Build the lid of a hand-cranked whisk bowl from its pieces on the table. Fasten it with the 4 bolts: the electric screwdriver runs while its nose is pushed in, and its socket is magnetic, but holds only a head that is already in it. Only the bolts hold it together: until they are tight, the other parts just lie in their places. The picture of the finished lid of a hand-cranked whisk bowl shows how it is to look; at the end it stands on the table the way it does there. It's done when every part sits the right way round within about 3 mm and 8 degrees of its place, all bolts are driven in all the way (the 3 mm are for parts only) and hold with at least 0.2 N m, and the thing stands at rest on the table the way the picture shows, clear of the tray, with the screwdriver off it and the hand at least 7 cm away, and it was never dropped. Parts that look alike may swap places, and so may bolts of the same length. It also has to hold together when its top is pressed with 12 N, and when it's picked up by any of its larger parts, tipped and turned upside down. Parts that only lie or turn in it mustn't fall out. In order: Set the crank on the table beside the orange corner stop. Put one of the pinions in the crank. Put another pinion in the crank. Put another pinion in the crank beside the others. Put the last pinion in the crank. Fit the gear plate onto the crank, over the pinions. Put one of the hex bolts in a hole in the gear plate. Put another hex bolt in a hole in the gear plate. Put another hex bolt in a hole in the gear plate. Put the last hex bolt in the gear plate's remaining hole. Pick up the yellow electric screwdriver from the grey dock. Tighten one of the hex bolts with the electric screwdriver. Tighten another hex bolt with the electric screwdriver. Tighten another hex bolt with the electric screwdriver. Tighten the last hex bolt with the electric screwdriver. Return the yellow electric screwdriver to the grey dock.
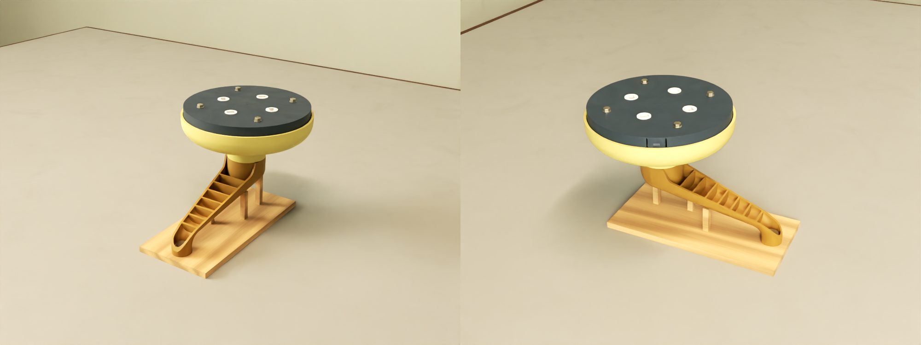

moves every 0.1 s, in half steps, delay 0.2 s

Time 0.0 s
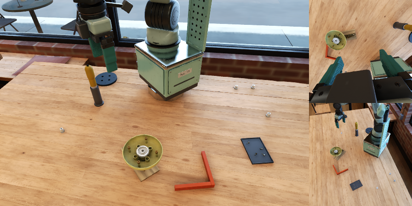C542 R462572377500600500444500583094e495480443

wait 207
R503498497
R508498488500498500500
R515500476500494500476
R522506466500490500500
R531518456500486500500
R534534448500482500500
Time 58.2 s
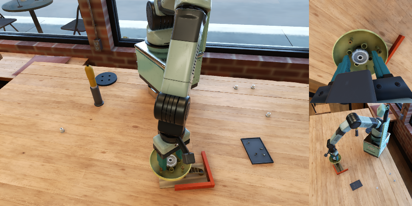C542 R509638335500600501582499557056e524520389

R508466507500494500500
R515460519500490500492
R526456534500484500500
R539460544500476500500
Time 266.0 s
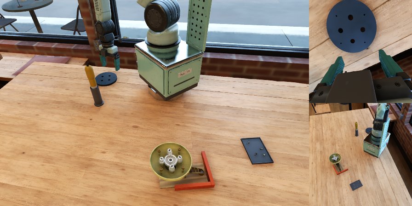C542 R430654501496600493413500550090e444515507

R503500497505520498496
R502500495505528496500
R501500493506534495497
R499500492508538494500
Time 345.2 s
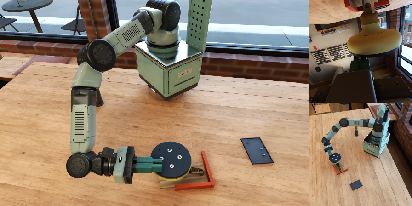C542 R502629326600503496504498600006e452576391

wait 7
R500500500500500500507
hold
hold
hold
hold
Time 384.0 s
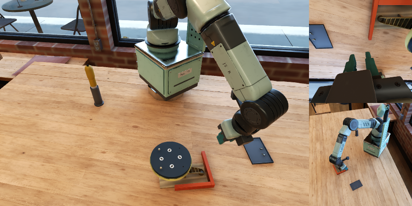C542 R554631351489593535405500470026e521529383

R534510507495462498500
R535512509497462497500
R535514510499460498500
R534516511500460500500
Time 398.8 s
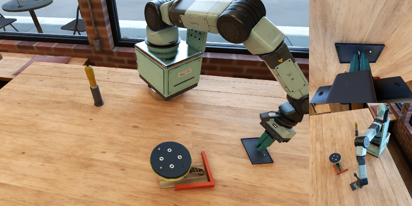C542 R593659360464592486533499406006e559550392

R435448457489494529500
R422446454486494533500
R420444455483492536500
R420442459483490536500
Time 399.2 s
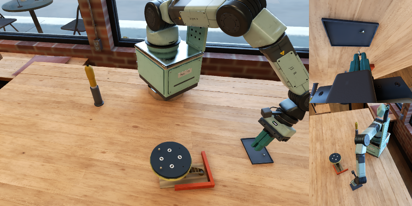C542 R583650354452585481537500407006e558545393

R421440461483492536500
R418436458481492537500
R421436461480492538500
R417438462480492538500
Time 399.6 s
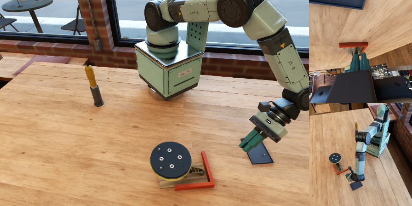C542 R567638345434568468542499409006e558539395

R416442463481492535500
R415452466481492535500
R411464468478492534500
R407480469478492534500
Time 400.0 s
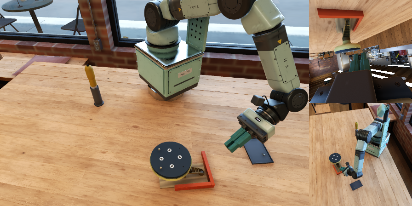C542 R552626338422547458547498412006e558535397

R404492471478492534500e496536482
R410506475481494531500
R423516480483494525500
R440522483487496519500
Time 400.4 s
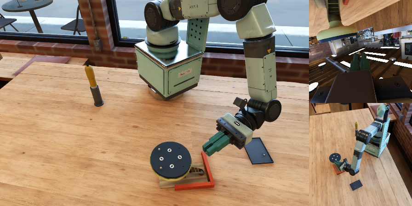C542 R533620332417520448553498415006e558539395

R458524488490496513500
R477522493494498507500
R490516498
R498512501
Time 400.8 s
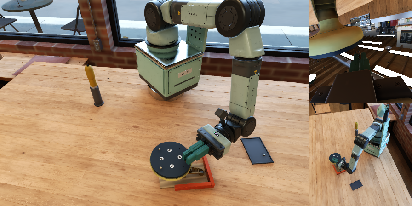C542 R517624327417499444556497417006e557549391

R501506502500500500500
hold
hold
hold
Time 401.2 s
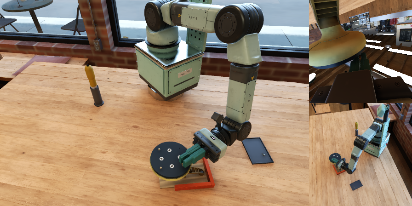C542 R516626327418498443557497418006e557552391

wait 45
R502502499
hold
R500502500503500501500
R499502498
hold
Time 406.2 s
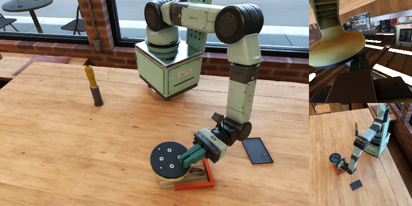C542 R516627327418498443557497418006e558553391

R500502500
R503504501
hold
R503502501503500501500
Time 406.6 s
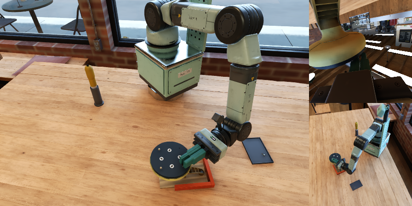C542 R516627327418498443557498418006e557553391

R500502500
hold
R500502500
hold
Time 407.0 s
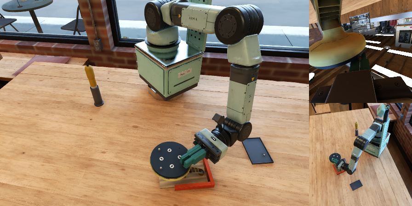C542 R517627327418498443557500418006e558553391

hold
hold
hold
Re512502508
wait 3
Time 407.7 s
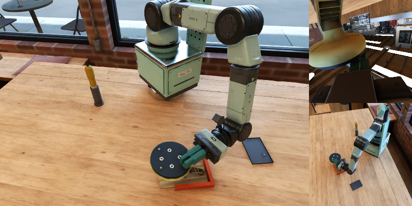C542 R517628327418498443557500418006e559553391

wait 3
R498500501498500501500
hold
hold
R501502502
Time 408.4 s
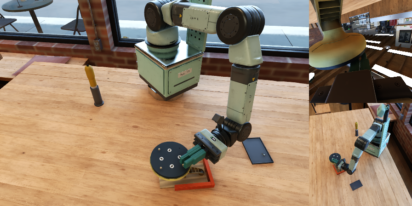C542 R516628327418498443557499418006e559554392

hold
R500502500
R500502500
hold
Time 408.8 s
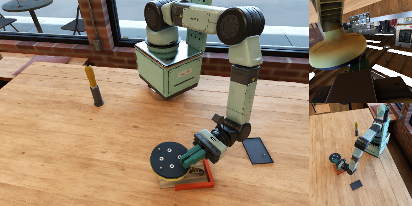C542 R517628327418497443557499418006e559554392

R500502500
R500502500
R500504500
hold
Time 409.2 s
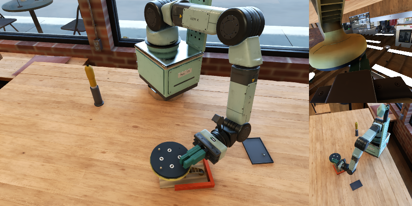C542 R517628327418497443557499418006e559555392

R500502500
R500502500
hold
hold
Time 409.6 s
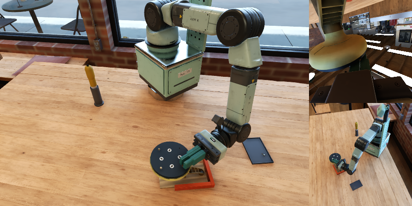C542 R517629327418497443557499418006e559555391

hold
hold
Re510502507
hold
